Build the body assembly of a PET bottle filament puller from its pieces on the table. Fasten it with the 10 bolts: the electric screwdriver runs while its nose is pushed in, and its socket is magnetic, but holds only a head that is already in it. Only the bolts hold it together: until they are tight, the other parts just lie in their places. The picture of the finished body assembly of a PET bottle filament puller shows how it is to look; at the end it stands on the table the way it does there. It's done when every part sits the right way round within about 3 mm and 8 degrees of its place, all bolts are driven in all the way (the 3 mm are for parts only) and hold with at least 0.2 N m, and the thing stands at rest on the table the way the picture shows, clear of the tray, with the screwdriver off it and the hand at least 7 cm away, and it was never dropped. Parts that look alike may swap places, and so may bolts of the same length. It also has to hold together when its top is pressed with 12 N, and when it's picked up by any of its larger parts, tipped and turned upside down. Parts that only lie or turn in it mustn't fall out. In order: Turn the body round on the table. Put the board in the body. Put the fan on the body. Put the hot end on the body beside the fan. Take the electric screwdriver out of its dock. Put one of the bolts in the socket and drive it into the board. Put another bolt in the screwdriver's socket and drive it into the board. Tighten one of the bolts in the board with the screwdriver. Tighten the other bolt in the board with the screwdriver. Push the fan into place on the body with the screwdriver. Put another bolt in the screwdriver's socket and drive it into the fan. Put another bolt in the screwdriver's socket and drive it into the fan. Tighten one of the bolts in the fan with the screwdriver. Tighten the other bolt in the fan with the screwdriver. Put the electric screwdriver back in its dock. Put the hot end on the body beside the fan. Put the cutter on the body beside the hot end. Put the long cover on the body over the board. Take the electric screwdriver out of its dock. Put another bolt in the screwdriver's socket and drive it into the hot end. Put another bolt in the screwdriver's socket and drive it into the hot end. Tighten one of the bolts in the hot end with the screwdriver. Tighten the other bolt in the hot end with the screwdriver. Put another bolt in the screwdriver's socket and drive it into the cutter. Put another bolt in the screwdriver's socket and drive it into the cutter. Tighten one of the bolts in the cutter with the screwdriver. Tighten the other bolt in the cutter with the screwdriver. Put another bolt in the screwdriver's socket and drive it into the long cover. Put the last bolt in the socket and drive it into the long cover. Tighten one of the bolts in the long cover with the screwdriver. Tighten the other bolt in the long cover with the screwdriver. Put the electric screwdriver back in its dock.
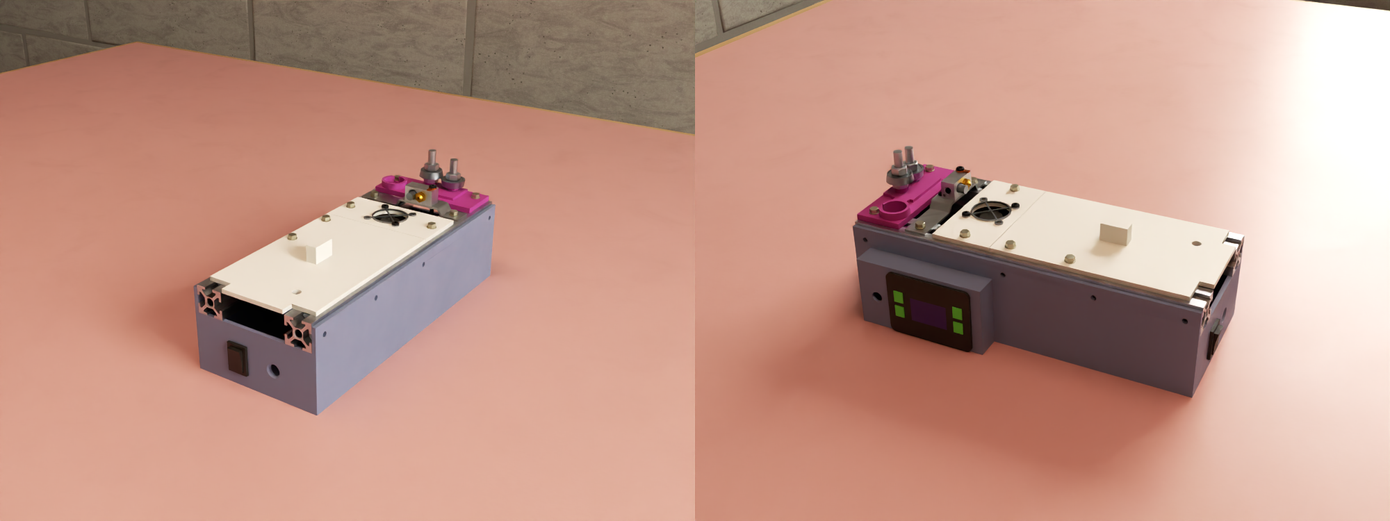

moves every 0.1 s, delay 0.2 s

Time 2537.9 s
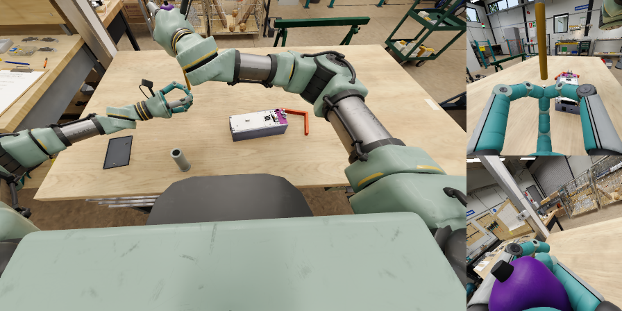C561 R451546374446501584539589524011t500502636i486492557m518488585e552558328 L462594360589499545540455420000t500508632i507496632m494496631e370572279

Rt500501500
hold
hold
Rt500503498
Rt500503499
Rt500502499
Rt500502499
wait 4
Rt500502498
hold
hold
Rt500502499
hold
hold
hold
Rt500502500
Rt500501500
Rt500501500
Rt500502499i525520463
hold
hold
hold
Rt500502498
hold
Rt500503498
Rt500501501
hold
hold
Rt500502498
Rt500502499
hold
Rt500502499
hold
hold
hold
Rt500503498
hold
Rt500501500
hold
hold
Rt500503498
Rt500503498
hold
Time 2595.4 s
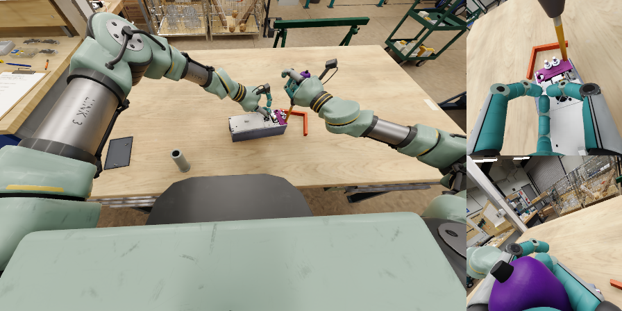C561 R544583376446502584539589523009t500500638i486492556m518488585e631573284 L537617372579559515524493403008t500512632i510494633m490494632e447540326

hold
hold
R499499498
R499498498t500501500
R499497498
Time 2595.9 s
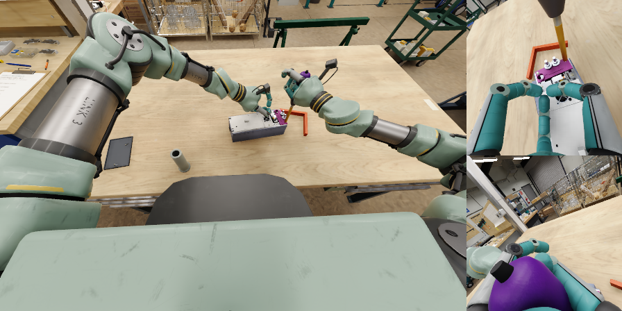C561 R544583376446502584539589523009t500500638i486492556m518488585e631573284 L537617372579559515524493403008t500512632i510494633m490494632e447540326

R499496499
hold
R499497498
R499498498
R499499498
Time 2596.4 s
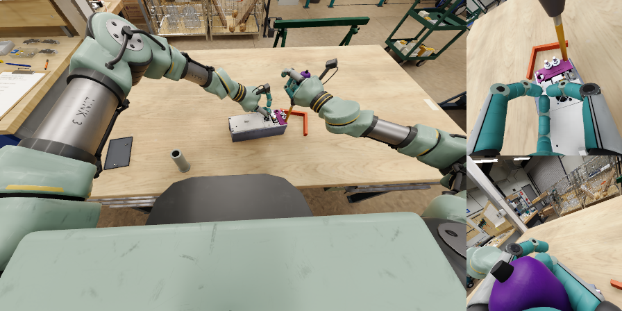C561 R544583376446502584539589523010t500499638i486492556m518488585e631574283 L537617372579559515524493403008t500512632i510494633m490494632e447540326

hold
R499499499
hold
Rt500502499
hold
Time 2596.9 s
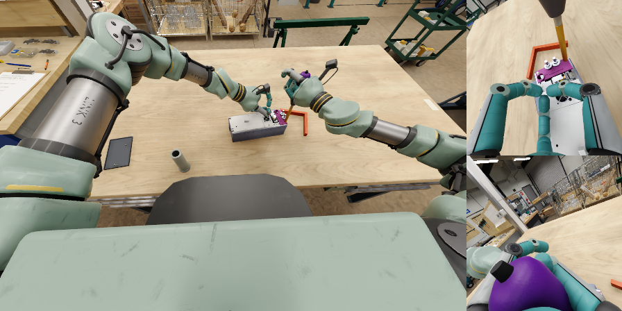C561 R544583376446502584539589524010t500499638i486492556m518488585e631574283 L537617372579559515524493403008t500512632i510494633m490494632e447540326

hold
hold
hold
hold
hold
